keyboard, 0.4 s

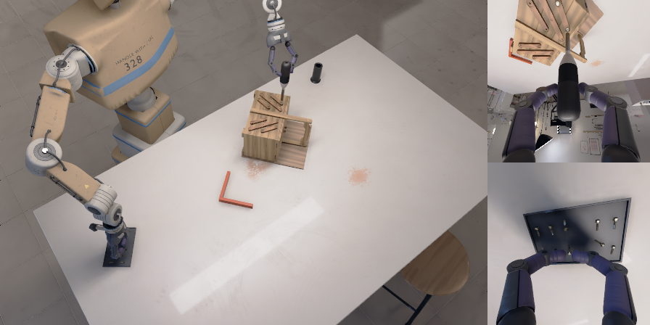R -421 1358 524, -2 99 -12, 17 12 98, 7, tips 0 -12 130, 0 12 131. L 154 1037 1074, 23 80 -56, 92 1 40, 28, tips 0 22 145, 0 -23 146. Base. Camera 2135, 0 84 55, 100 0 0

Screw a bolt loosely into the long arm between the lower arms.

R> f2 s1 L> x15
